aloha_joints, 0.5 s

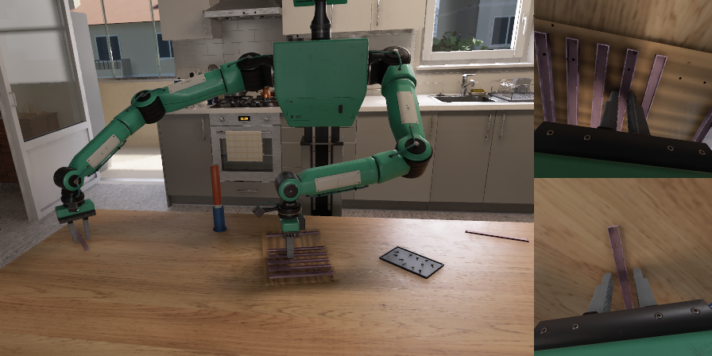R joints 54 68 -87 43 -75 59 -74, 482 -787 21, 0 0 -100, 70 -71 0, 30. L joints 54 6 -86 79 -126 83 -5, 519 -76 23, 0 0 -100, -98 -20 0, 13. Torso joints 720. Base. Camera 1550 51 606, -93 -17 -32, -17 99 -4
[0.944, 0.108, -1.494, 1.378, -2.191, 1.455, -0.082, 0.12, 0.935, 1.184, -1.525, 0.753, -1.309, 1.031, -1.288, 0.27, 0.720, 0.000, 0.000, 0.000]

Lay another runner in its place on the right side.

[0.941, 0.105, -1.497, 1.368, -2.192, 1.448, -0.086, 0.10, 0.925, 1.165, -1.524, 0.726, -1.306, 1.025, -1.297, 0.11, 0.720, 0.000, 0.000, 0.000]
